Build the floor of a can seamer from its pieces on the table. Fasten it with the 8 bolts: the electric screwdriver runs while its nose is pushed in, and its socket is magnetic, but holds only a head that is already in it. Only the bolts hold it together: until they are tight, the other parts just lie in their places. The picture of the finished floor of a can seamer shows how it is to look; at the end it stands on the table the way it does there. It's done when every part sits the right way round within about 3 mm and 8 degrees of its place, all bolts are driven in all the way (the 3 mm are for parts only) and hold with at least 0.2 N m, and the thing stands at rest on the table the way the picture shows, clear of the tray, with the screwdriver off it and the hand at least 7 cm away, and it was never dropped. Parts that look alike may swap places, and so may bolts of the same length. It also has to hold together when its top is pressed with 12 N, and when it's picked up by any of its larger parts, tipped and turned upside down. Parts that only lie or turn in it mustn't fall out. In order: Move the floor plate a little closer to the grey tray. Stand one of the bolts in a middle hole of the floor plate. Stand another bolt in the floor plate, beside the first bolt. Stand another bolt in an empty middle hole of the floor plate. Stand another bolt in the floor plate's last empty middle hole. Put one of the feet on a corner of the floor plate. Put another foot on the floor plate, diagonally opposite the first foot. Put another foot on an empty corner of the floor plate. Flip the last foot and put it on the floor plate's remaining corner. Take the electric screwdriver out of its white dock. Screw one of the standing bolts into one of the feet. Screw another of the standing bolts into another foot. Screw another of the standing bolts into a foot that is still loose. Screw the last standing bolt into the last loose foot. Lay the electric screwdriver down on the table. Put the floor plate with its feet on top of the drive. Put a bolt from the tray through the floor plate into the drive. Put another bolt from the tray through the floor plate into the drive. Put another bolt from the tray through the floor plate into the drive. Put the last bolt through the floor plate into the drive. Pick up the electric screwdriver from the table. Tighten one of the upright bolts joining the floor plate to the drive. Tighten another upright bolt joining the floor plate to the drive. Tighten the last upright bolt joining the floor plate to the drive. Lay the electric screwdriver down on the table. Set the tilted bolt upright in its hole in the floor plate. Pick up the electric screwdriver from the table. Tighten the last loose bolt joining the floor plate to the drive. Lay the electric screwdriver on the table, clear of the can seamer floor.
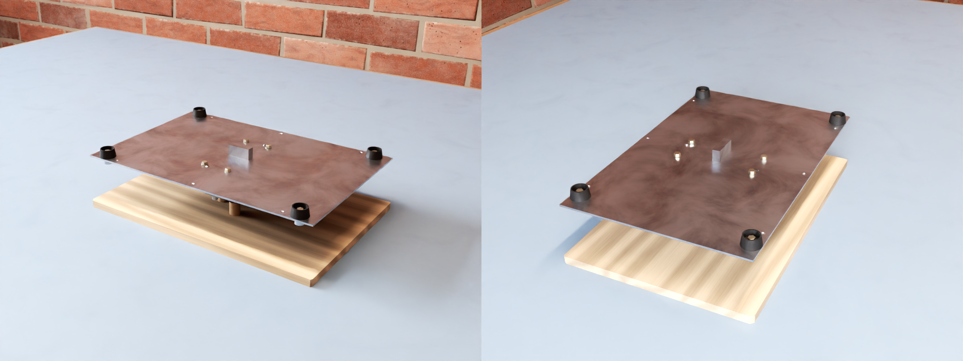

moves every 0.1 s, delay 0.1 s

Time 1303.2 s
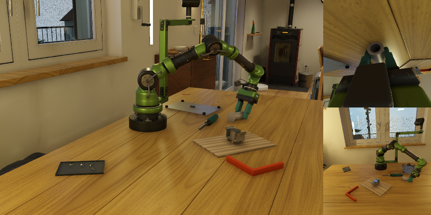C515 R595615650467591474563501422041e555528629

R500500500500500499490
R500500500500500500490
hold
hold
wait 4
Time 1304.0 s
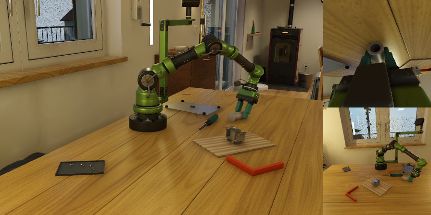C515 R595615650467591474563500422040e555527629

hold
hold
hold
Re494493519
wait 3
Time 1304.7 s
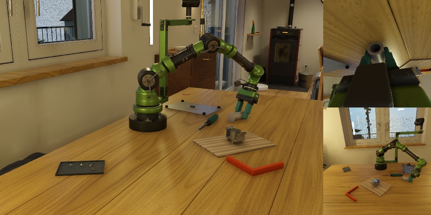C515 R595615650467591474563501422040e553526634

hold
hold
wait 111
R500495500
R500489500
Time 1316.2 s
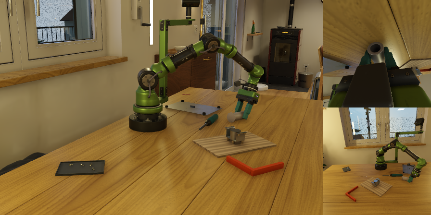C515 R595615650467591474563500422040e553526634

R501480500501501499500
R503471502502502497500
R506470502505502493500
R509473504509502488500
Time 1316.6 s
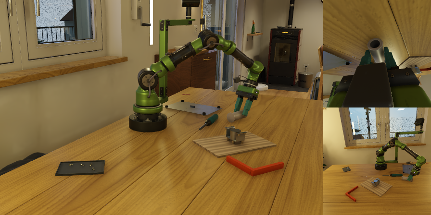C515 R595609650469592476562501422039e551522633

R507483504511501486470
R507489502511501486500
R498503499497500504500
hold
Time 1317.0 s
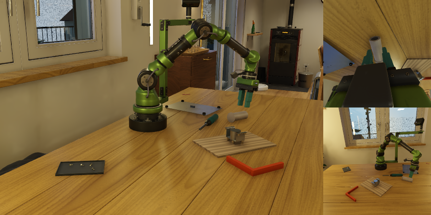C515 R598601651487599490561500421030e543511625

hold
R500500500
hold
hold
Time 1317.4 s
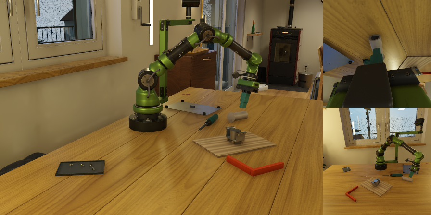C515 R597603651479596484562500421000e546515629

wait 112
R500500500500500500540
R500500500500500500540
R500500500500500500540
R500500500500500500540
R500500500500500500540
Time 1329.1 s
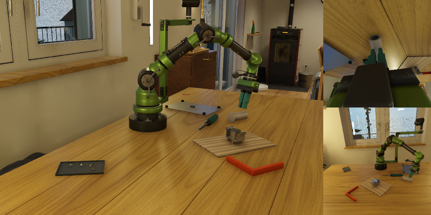C515 R597603651479596484562500421016e546515629

R500500500500500500527
hold
hold
hold
